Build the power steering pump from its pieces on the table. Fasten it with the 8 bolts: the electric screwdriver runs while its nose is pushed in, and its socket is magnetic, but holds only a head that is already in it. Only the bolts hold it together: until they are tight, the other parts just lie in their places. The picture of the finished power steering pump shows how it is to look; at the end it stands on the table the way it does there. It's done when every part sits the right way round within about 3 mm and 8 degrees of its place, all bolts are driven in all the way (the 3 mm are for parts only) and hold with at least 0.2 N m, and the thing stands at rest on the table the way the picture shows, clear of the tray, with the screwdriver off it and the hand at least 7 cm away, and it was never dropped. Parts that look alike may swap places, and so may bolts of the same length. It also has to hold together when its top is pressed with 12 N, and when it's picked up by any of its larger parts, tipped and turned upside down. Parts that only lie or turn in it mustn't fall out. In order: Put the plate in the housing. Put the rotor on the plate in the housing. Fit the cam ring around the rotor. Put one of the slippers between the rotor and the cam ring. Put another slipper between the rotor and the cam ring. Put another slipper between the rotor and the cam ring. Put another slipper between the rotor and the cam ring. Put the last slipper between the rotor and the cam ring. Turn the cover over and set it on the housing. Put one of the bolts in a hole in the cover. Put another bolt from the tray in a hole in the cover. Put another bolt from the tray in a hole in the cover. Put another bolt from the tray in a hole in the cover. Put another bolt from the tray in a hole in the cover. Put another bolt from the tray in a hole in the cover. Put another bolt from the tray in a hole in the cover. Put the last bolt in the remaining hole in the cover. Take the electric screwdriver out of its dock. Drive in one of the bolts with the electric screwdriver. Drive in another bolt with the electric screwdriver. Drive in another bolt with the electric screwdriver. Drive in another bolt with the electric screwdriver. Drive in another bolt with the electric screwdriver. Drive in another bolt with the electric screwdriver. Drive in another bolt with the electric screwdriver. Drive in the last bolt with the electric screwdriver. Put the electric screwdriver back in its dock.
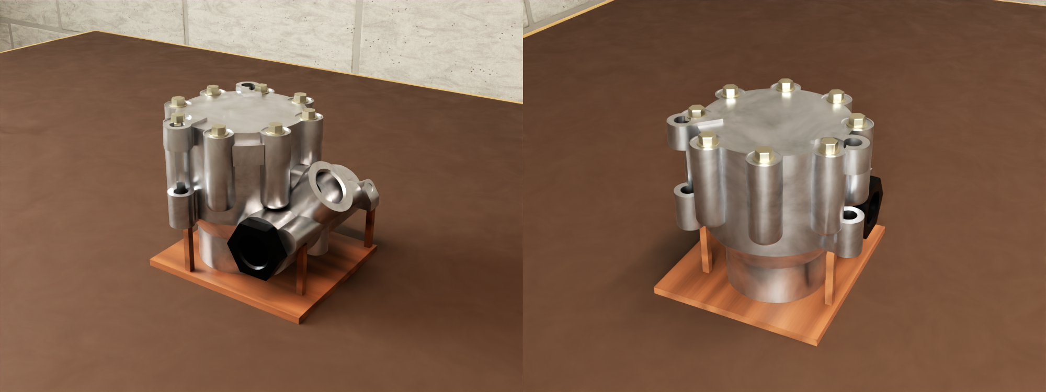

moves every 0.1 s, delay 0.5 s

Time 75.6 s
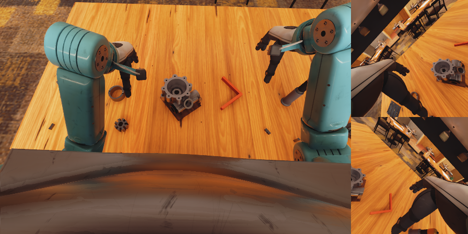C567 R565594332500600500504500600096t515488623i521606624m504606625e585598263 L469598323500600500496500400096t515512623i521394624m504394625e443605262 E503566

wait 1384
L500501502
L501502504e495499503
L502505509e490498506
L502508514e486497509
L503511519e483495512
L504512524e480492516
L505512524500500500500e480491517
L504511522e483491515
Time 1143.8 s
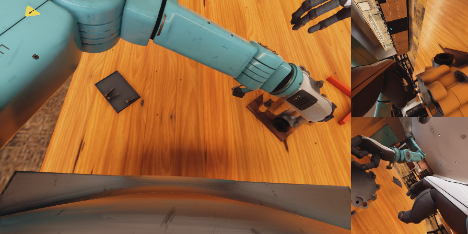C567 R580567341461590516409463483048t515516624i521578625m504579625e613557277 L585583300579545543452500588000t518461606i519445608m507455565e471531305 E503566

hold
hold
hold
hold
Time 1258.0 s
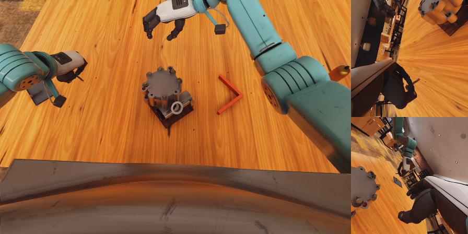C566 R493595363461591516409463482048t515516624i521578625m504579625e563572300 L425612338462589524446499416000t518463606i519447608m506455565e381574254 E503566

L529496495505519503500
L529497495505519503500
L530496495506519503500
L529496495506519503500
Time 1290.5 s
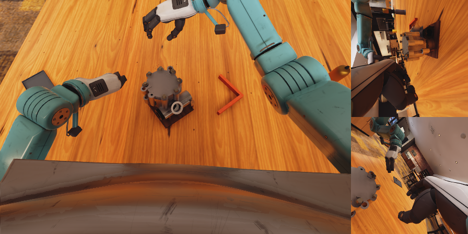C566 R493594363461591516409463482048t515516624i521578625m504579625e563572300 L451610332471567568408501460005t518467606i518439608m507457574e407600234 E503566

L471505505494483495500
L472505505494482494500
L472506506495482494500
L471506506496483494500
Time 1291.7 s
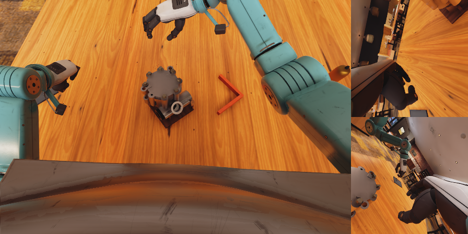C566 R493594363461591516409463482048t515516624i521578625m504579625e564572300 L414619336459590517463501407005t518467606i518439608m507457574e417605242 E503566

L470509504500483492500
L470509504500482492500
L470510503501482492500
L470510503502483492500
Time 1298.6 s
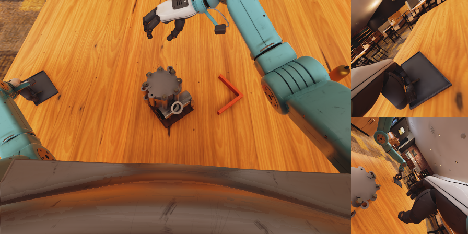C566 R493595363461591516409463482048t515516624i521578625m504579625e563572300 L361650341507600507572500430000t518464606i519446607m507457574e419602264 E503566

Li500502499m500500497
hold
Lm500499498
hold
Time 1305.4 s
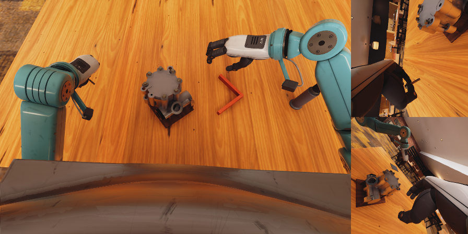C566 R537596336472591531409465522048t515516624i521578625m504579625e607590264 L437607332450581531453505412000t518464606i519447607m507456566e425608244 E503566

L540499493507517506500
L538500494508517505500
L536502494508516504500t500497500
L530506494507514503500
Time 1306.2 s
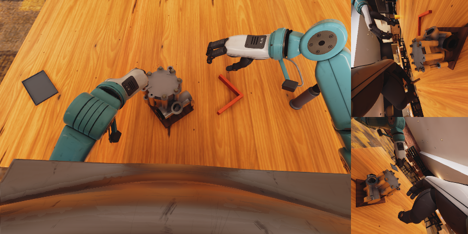C566 R537596336472591531409465522048t515516624i521578625m504579625e607590264 L472603328460561568416505446000t518464606i519447607m507456566e425608241 E503566

L502506499500501500500i501503499
L500503500
hold
hold
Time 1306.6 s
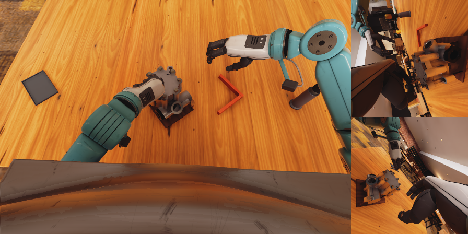C566 R537596337472591531409465522048t515516624i521578625m504579625e607590264 L483605327471554579408506462000t518463607i519447607m507456566e424607240 E503566

hold
hold
hold
hold
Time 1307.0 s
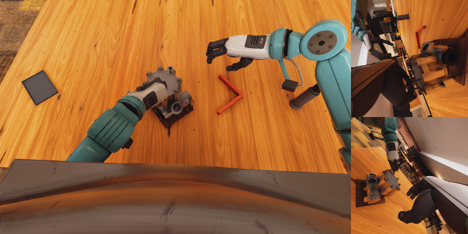C566 R537596336472591531409465522048t515516624i521578625m504579625e607590264 L484608327472553580407506464000t518463607i519447608m507456566e423607239 E503566

hold
hold
hold
hold
hold
hold
Lt501497498
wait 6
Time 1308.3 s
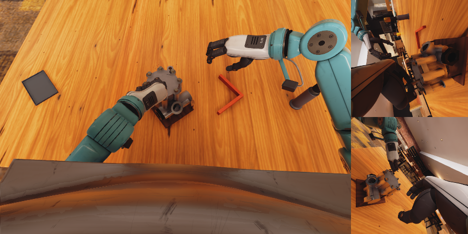C566 R537596336472591531409465522048t515516624i521578625m504579625e607590264 L484608327472553580407506464000t518463606i520447608m507456566e423607239 E503566

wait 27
Lt501497499
hold
hold
hold
hold
hold
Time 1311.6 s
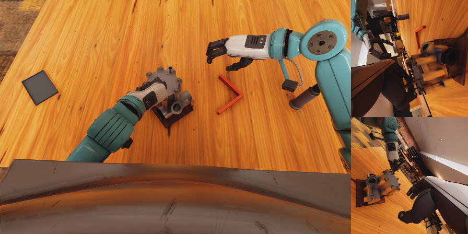C566 R537596336472591531409465522048t515516624i521578625m504579625e607590264 L484608327472553580407506464000t518463606i520447608m507456566e423607239 E503566

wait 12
Lt500497499
hold
hold
hold
hold
hold
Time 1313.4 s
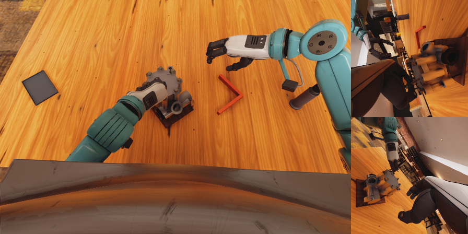C566 R537596336472591531409465522048t515516624i521578625m504579625e607590264 L484608327472553580407506464000t519463606i520447608m507456566e423607239 E503566

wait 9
L500501500501500499500
L500502499503499498500
L500503498504498498500
L501503498505498498500
L501503499504498498500
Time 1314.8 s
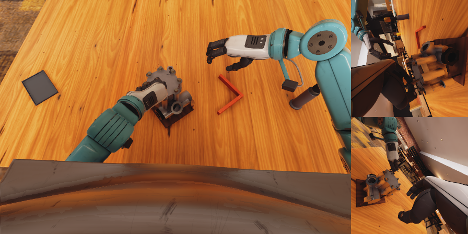C566 R537596336472591531409465522048t515516624i521578625m504579625e607590264 L484608327472553580407506464000t518463607i520447608m507456566e423607239 E503566

L501502499
L500502500
L500502501
L499502502
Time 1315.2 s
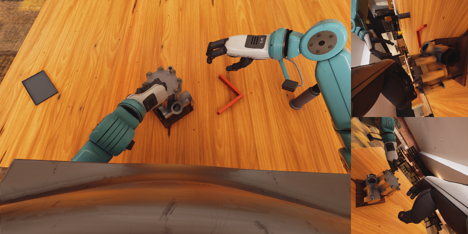C566 R537596336472591531409465522048t515516624i521578625m504579625e607590264 L484609326472550582408509463000t518463607i520447608m507456566e423607236 E503566

L499501501501500500500
L500501500503500501500
L500501499506500502500
L501501497509500503500
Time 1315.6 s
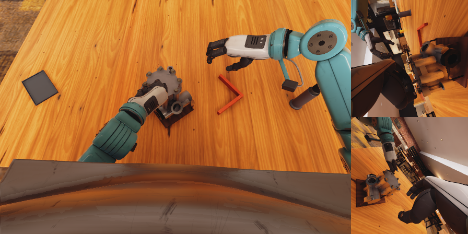C566 R537596336472591531409465522048t515516624i521578625m504579625e607590264 L485609326472548583408512462000t518463607i520447608m507456566e424607233 E503566

L501501496510500503500
L502501496510500504500i500503498
L501501497510500504500
L501501497510500503500
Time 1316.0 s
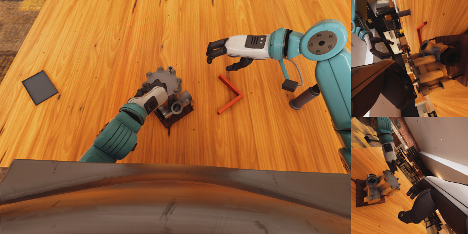C566 R537596336472591531409465522048t515516624i521578625m504579625e607590264 L484610327471546584408512462000t518463607i520447608m507456566e424607232 E503566

L501501498508500502500t501497499
L501501498
L501500499502500501500
hold
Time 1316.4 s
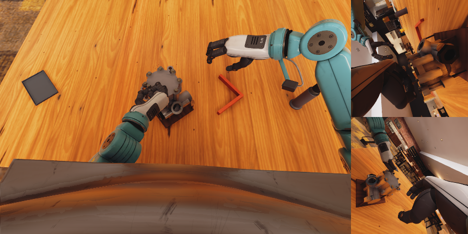C566 R537596336472591531409465522048t515516624i521578625m504579625e607590264 L485609325469532590408512464000t518463606i519447608m507456566e426607226 E503566

hold
hold
hold
hold
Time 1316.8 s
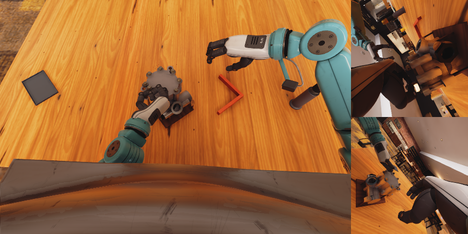C566 R537596337472591531409465522048t515516624i521578625m504579625e607590264 L485610324469523592407513465000t518463607i519447608m507456566e429606220 E503566

hold
hold
hold
hold
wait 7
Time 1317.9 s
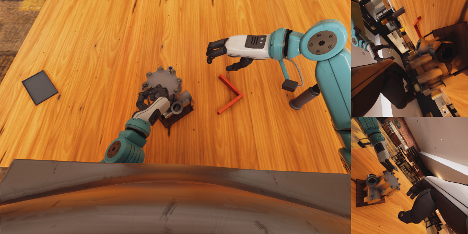C566 R537596336472591531409465522048t515516624i521578625m504579625e607590264 L485609324469522592407513465000t518463607i519447608m507456566e429606219 E503566

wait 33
Lt500494497i501506497
L500500499t501489494i502510494
L500501498t502485491i503514491m500500499
L501502498m500500498
L501503498t502484491i503514490
L501503499m500499498
L501503500t501490495i502509495m500500499
Lt500498499i500502499m500500501
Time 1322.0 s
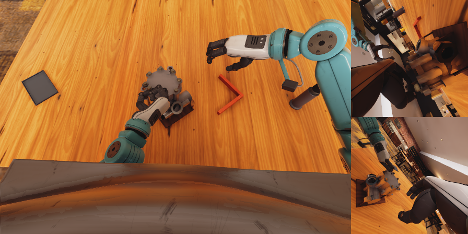C566 R537596336472591531409465522048t515516624i521578625m504579625e607590264 L485609324468522592407513465000t518463606i519448608m507456566e429606219 E503566

Lt500501500i500499500
Lt500502500i500498500
Lt500503500i500498500
Lt500503500i500497500
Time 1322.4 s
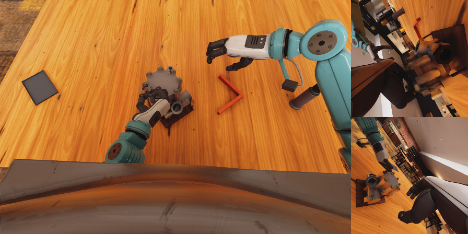C566 R537596336472591531409465522048t515516624i521578625m504579625e607590264 L485611324469522592407513465000t518463607i519448608m507455563e430605218 E503566

Lt500507500i499491500m500501503
Li499491499m500501505
Lt500503499m500501507
Lm499500506
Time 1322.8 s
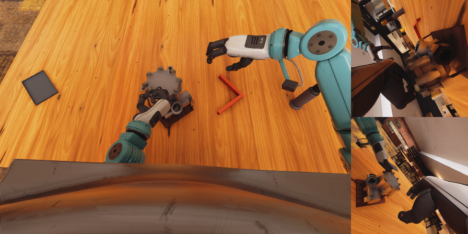C566 R537596336472591531409465522048t515516624i521578625m504579625e607590264 L485611324469522592407513465000t518464607i519446609m507455564e430605218 E503566

Lt500499500m499500504
Lm500500503
hold
hold
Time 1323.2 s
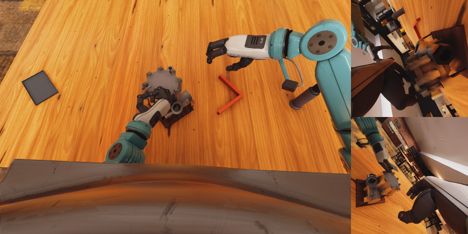C566 R537596336472591531409465522048t515516624i521578625m504579625e607590264 L485611324469522592407513465008t518470607i518438608m507457568e430605218 E503566

hold
hold
hold
hold
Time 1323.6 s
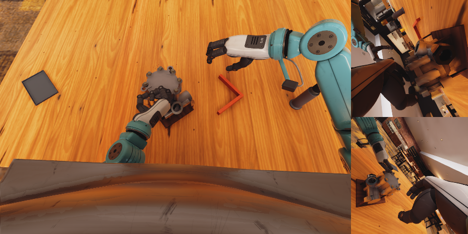C566 R537596336472591531409465522048t515516624i521578625m504579625e607590264 L485611324469522592407513465008t518470607i518436608m506457574e430605218 E503566

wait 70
Rt510505501i500500499m500500499
Rt536523496i501500493m500501496
Rt551545481i501500486m500503492
Rt542562464i502503485m500504491
Rt513561458i501500488m501506492
Rt498540471i501505495
Rt496517487i500502497m500502496
Rt498506495i500502498
Rt498502500
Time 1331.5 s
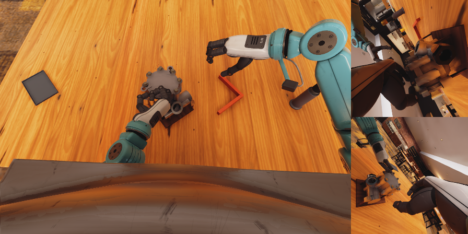C566 R537596336472591531409465522028t549535621i522577618m504579621e607590264 L485611324469522592407513465008t518470607i518436608m507457574e430605218 E503566

Rt498501499
hold
hold
hold
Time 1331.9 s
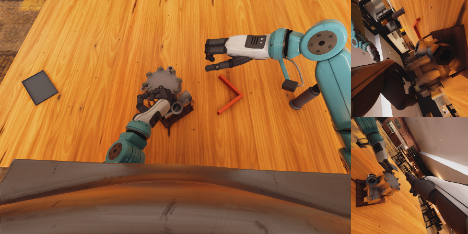C566 R537596336472591531409465522000t566594581i523580606m505585613e607590264 L485611324469522592407513465008t518470607i518436608m507457574e430605218 E503566

hold
hold
R502498500499501501500 L500498500
R504496500497502502500 L500495500
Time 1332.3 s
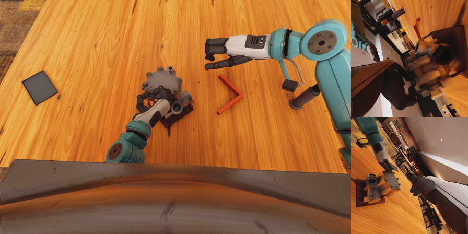C566 R537596336472591531409465522000t565596580i523580605m504584611e607590264 L485611324469522592407513465008t518470607i518436608m507457574e430605218 E503566

R508492501495504503500 L497492500
R512488502493506503500 L493489501
R516484502490508505500 L486486504
R521482502488509507500 L479485506
R525483502487511508500 L471488509
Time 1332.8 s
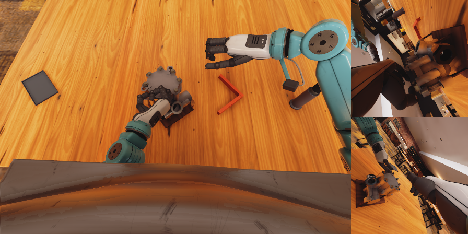C566 R538596336471591530410464523000t565595579i523580605m504584611e607590264 L485610324468522592407513465008t518470607i518436608m507457574e430605218 E503566

R527484502486511509500 L464491511
R530486501486511510500 L459494512500500500500
R531487502487511510500 L457497512
R532490502488511510500 L458499512
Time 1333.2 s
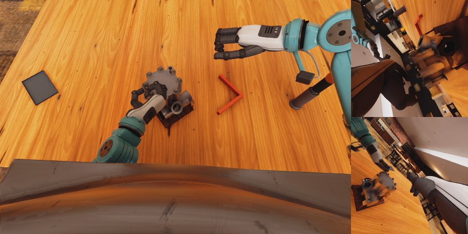C566 R543590337468592522415462536000t565595579i523580605m504584611e609588265 L481605325469522592407513465008t518470607i518436608m507457574e426605220 E503566

R532492502488511511500 L459500512
R533494501488512511500 L463500511
R534495501489512512500 L470500509
R535497501489511512500 L479501506
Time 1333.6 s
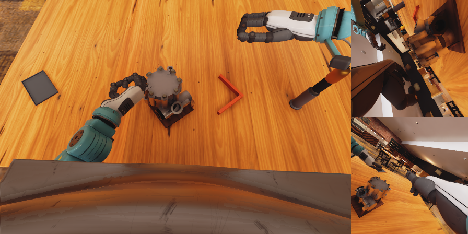C566 R555583337458590509428461557000t565595579i523580605m504584611e614585263 L466602329469522592407513466008t518470607i518436608m507457574e411601224 E503566

R534499501490511513500 L486501503
R534499501491511513500 L493500501
R533500500491511513500
R533501500491511514500
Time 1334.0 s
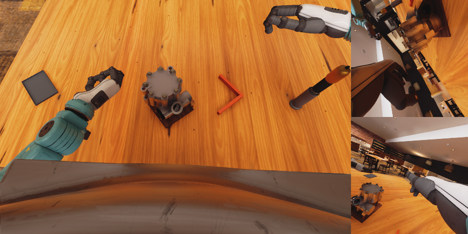C566 R568580337445584502445462574000t565595579i523580605m504584611e619582258 L450602334469522593407513466008t518470607i518436608m507457574e398593225 E503566

R533502501492511514500 L500500501
R533503501493511514500
R533505500493511515500 L500500500
R533507499494512515500
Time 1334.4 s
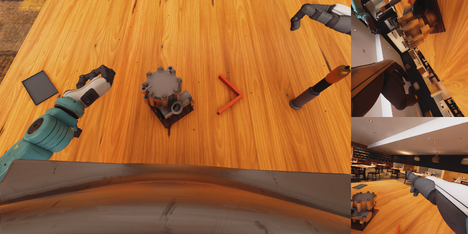C566 R582579338430572501465464587000t565595579i523580605m504584611e621582252 L445602335469522592407513466008t518470607i518436608m507457574e395590224 E503566

R533508499495512515500
R532510499495511515500
R532511499496511516500
R531513499497511516500
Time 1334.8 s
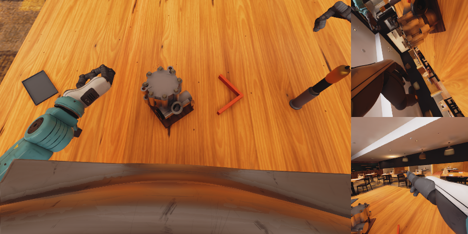C566 R596579338417556507487470594000t565595579i523580605m504584611e621583248 L444602335469522592407513466008t518470607i518436608m507457574e395590225 E503566

R529514499497511516500
R527517499498511516500
R526519499499511516500
R524521498499511516500
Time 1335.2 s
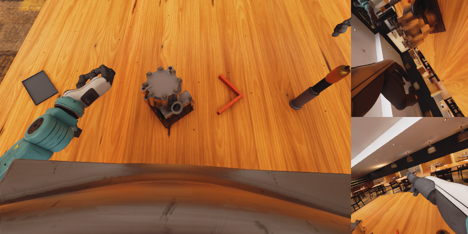C566 R609582338409537518509477597000t565595579i523580605m504584611e620586245 L444602335469522592407513466008t518470607i518436608m507457574e395590224 E503566

R521523498499511516500
R516524498500511514500
R509523498501509512500
R503518497501507510500
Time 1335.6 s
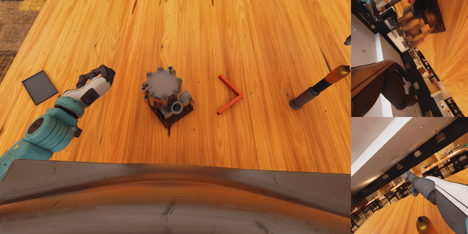C566 R621587338406515532530485594000t565595579i523580605m504584611e616589244 L445602335469522592407513466008t518470607i518436608m507457574e395590224 E503566

R499513497500505507500
R497508498500503504500
R496504499
hold
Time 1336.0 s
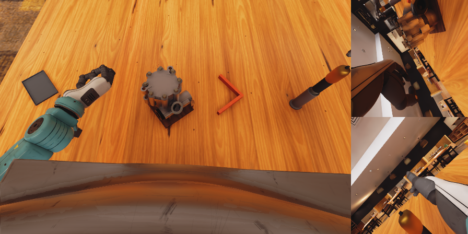C566 R630596338411495546546493588000t565595579i523580605m504584611e611593244 L444602335469522592407513466008t518470607i518436608m507457574e395590224 E503566

hold
hold
hold
hold
